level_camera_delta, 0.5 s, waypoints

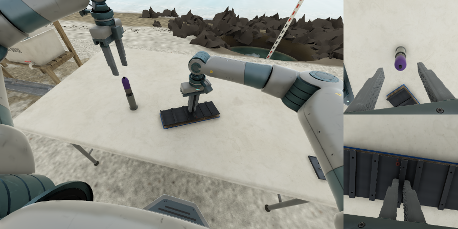R 108 520 471, 0 100 0, -97 0 -25, 11. L -227 313 528, 0 100 -1, 23 1 97, 70. Base. Head 14 50. Camera 1327, 0 77 64, 100 0 0

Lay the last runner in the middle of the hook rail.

R512506501500500500489 L500500500 B500500500 E499500
